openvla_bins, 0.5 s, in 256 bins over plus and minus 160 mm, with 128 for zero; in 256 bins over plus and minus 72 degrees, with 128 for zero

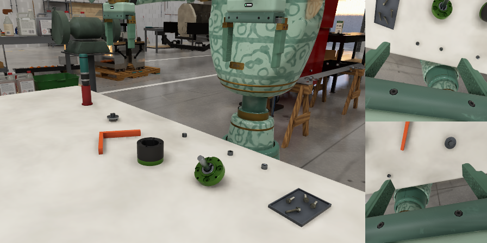R -203 -255 945, -3 94 33, -71 -25 66, 110. L 145 -135 627, -2 95 32, -71 -24 66, 110. Base. Camera 367, 3 -94 -33

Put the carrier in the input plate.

128 128 128 128 128 128 255 128 128 128 128 128 128 255 144 141 125
